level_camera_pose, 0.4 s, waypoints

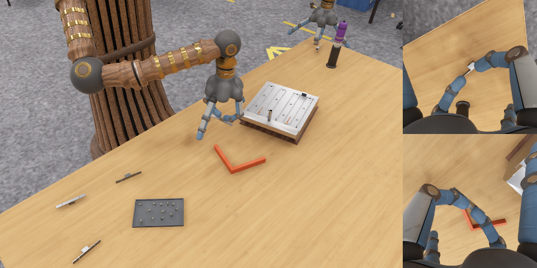R 75 774 927, -1 100 0, 79 1 -61, 11, tips 0 -15 163, 129 0 171, 0 16 163, -127 0 172. L 587 832 1595, 0 100 0, 44 0 90, 29, tips 0 24 163, 146 0 158, 0 -24 163, -144 0 160. Base. Camera 1630, 0 68 74, 100 0 0
R519694482499600500579501439011t500500500i500500500m500500500r500500500 L647708649500600500544500590029t500500500i500500500m500500500r500500500 B500500500

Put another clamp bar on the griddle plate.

R549691502500600500584500446000t500502498i506500495m500495497 Lr497500497
